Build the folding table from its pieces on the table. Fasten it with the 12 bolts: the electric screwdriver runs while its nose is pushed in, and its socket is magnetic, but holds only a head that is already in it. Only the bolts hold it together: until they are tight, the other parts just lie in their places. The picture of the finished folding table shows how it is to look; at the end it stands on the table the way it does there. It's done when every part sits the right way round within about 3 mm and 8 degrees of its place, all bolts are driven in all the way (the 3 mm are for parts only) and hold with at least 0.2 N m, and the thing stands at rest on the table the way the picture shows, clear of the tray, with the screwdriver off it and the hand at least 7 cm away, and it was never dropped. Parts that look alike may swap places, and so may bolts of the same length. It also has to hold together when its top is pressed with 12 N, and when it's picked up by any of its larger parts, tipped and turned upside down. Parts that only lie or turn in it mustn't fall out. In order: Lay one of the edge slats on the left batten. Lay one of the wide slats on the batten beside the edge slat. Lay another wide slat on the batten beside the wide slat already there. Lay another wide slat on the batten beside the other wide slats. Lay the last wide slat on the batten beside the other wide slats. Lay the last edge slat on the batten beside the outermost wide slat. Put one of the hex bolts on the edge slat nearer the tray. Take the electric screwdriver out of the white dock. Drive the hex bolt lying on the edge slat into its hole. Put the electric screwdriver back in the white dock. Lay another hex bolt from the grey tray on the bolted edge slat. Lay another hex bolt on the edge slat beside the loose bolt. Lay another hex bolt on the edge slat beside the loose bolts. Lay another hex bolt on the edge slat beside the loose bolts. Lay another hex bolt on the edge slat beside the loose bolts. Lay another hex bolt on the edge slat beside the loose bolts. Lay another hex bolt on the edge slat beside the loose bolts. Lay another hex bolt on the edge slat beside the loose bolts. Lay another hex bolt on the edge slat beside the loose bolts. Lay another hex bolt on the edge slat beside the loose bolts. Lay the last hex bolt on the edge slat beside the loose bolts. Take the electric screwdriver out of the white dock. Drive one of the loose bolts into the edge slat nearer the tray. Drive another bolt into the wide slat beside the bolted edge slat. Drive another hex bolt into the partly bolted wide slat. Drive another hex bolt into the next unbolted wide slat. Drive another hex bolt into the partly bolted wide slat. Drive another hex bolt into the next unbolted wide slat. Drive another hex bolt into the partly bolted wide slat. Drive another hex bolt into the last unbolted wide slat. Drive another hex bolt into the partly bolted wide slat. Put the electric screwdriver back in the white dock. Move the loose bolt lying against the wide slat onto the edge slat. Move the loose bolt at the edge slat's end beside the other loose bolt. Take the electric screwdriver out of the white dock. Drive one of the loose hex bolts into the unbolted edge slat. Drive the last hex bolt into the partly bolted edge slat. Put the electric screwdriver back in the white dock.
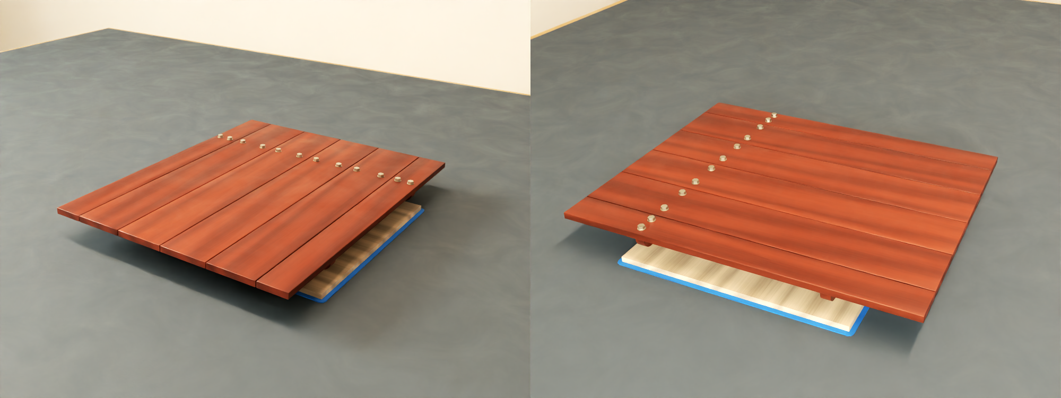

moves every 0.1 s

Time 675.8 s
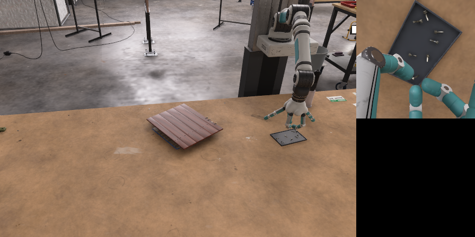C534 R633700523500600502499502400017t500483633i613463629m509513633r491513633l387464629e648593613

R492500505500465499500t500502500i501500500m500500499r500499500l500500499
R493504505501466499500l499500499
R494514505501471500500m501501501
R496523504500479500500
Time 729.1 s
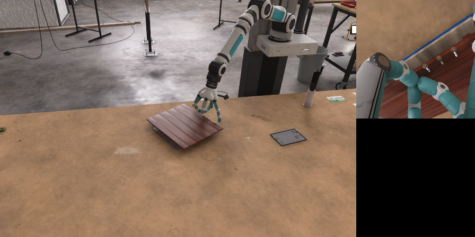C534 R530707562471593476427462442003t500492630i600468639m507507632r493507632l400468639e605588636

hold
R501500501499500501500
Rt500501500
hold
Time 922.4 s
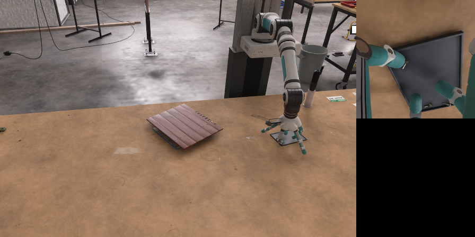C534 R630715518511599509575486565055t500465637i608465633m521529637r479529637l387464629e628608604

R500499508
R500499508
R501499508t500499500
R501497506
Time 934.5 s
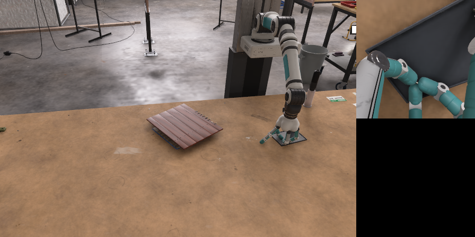C534 R626718517500600502547502412006t500489631i606466635m507508631r493509632l395465636e630605604

R499502502t500501500
hold
hold
Rm497499499
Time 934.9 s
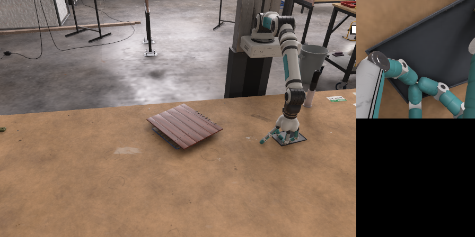C534 R626718517500600502547502412005t500490631i607466635m507508632r493508632l395465636e630604604

Rt500501499
hold
hold
hold
R499501502
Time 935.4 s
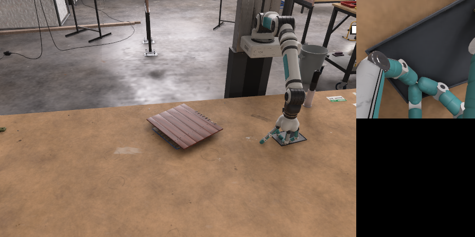C534 R626718517500600502547502412005t500490631i607466635m507508632r493508632l395465636e630604604

R499497502
R499493502
R500488501
R500484501
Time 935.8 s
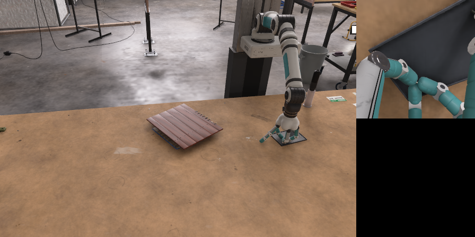C534 R626716517500600502547502412005t500490631i606466636m507508632r493508632l395465636e630602605

R500483501
R499486501
hold
R500497501r503499499
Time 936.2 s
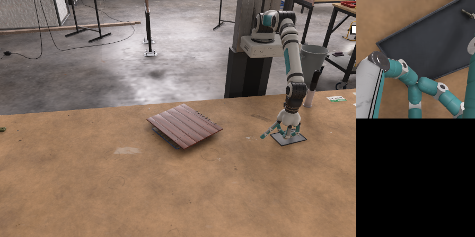C534 R626711517499600501547502412005t500490631i606466636m507508632r493508632l395465636e630598606

hold
Rm498499498
hold
hold
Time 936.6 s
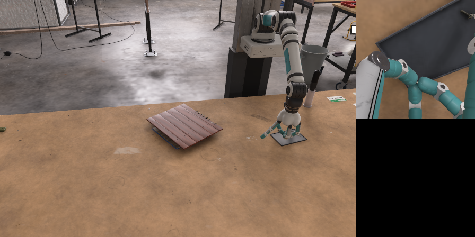C534 R626710517499600502547502412005t500490631i606466636m507508632r493508632l395465636e630598606

R499497501
R499492501
R500486501
R500480501
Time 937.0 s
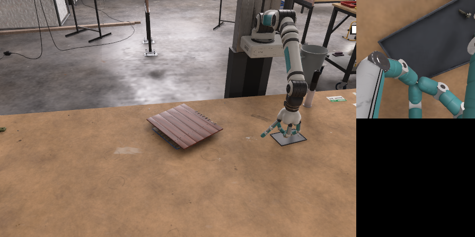C534 R626708517499600501547501412005t500490631i606466636m507508632r493508632l395465636e630596606

R500479502t500501500m497499498
R499482501r503500498
R499488500
hold
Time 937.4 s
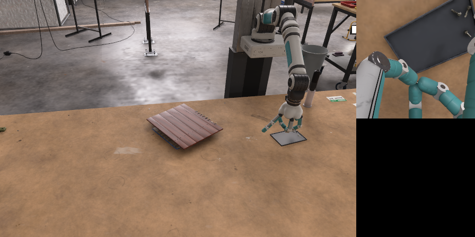C534 R626701517500600501547502412005t500490631i606466636m507507632r493509632l395465636e630592608

R500498501
hold
hold
hold
B500505500
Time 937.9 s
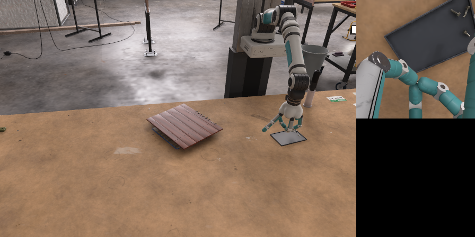C534 R626700517500600502547502412005t500490631i606466636m507507632r493509632l395465636e630592608

B500516500
B500531500
B500544500
Rm497500499 B500554500
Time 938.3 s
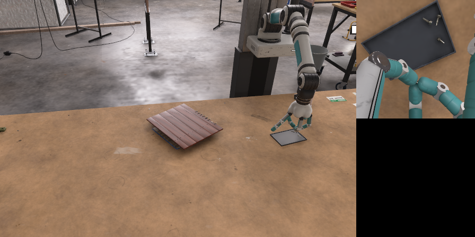C534 R640700519500600502547502412005t500490631i606466636m507507632r493509632l395465636e642592609

B500559499
B499561499
B499558500
B500551500
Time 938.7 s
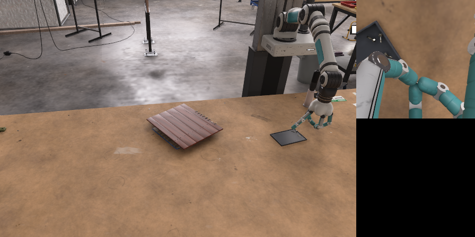C534 R666700523499600502547502412005t500490631i606466636m507508632r493509632l395465636e666592613

Rt500501499 B500541500
B500528500
B500514500
hold
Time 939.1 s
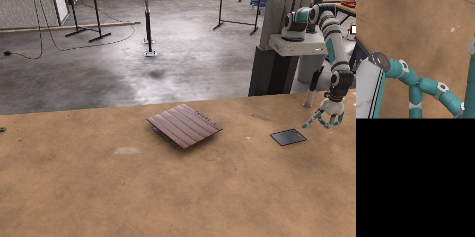C534 R675700525499600502547502412005t500490631i606466636m507508632r493509632l395465636e679592615

hold
hold
Rm496500499
hold
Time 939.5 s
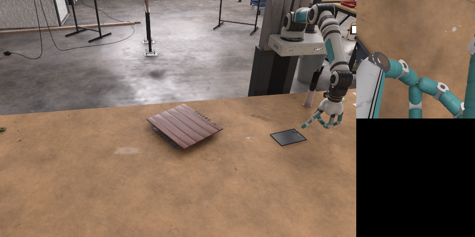C534 R675700525500600502547502412005t500490631i606466636m507508632r493509632l395465636e679592615

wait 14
Rm496500498
hold
Rr504499498
hold
hold
hold
hold
hold
Rt500500501
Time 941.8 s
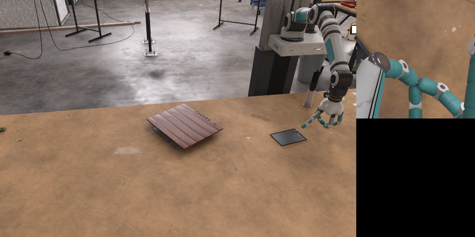C534 R675700525500600502547502412005t500491630i606466636m507508632r493509632l395465636e679592615

hold
hold
Rt500500499
hold
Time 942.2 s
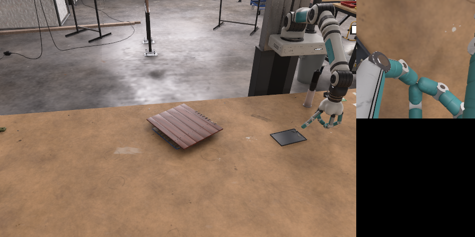C534 R675700525500600502547502412005t500490631i606466636m507508632r493509632l395465636e679592615

hold
Rm498499498r502498498
Rt500501500m498499499
hold
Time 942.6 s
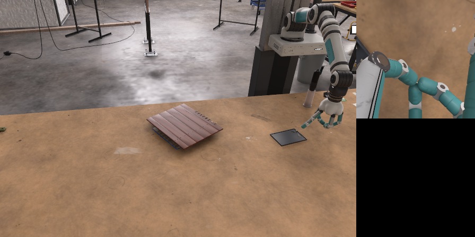C534 R675700525500600502547502412005t500490631i606466636m507508632r493509632l395465636e679592615

hold
hold
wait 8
Rt500501499
hold
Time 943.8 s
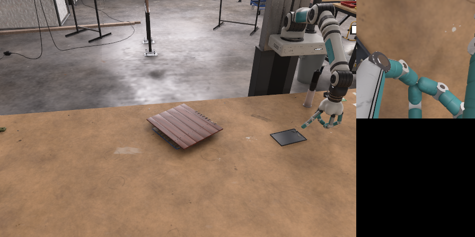C534 R675700525500600502547502412004t500491631i606466636m507507632r493509632l395465636e679592615

Rr503499499
hold
hold
hold
hold
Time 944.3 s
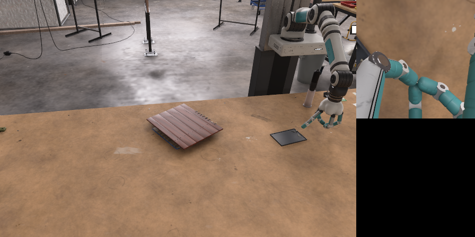C534 R675700525500600502547502412004t500491631i606466636m507507632r493509632l395465636e679592615

hold
Rm497499498
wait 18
Rr503500498
hold
hold
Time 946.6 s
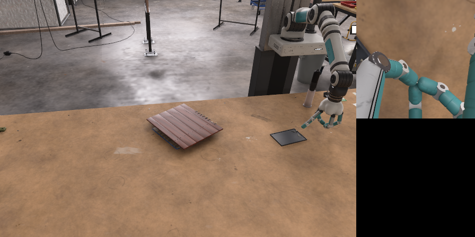C534 R675700525500600502547502412004t500491630i606466636m507507631r493509632l395465636e679592615

Rm497500498
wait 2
Rt500499500m496500499
B500495500
Rt500501500m498499499r502498499 B500482500
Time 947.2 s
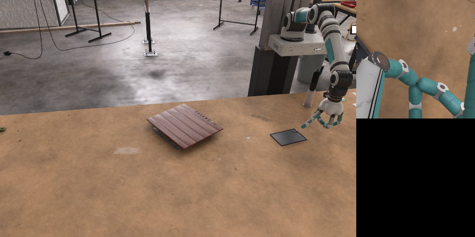C534 R674700524499600502547502412005t500490630i606466636m507508632r493509632l395465636e678592615

Rt500501500 B500466500
B500456500
B500455500
Rm497499499 B500463500
